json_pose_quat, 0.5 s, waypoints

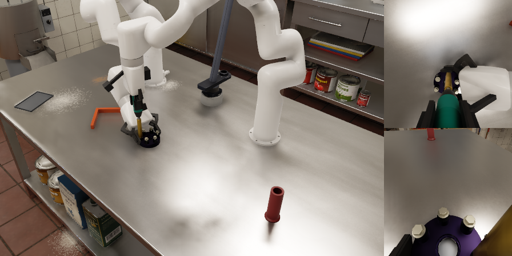R 394 11 22, 13 85 -51, 99 -15 0, 84. L 428 4 194, 1 0 -100, -34 -94 0, 32. Camera 1080 887 861, -59 -55 -59, -68 73 0
{"right": {"position": [0.394, 0.011, 0.022], "rotation": [0.321, -0.661, -0.566, -0.375], "gripper": 0.084}, "left": {"position": [0.428, 0.004, 0.194], "rotation": [0.001, 0.985, -0.172, 0.003], "gripper": 0.032}}

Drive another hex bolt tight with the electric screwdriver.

{"right": {"position": [0.395, 0.010, 0.020], "gripper": 0.080}, "left": {"position": [0.429, 0.008, 0.221], "rotation": [0.002, 0.985, -0.172, 0.002], "gripper": 0.000}}
